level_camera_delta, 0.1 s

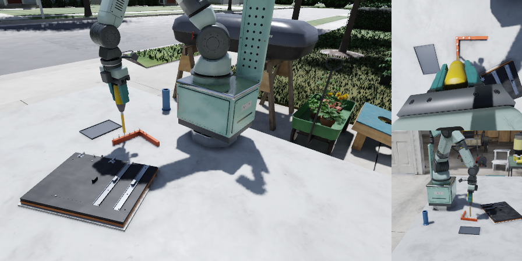R -267 345 858, 8 99 11, 82 0 -58, 40. Camera 527, 1 48 88, 100 -3 0

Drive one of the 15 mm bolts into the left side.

R500498500500500500490
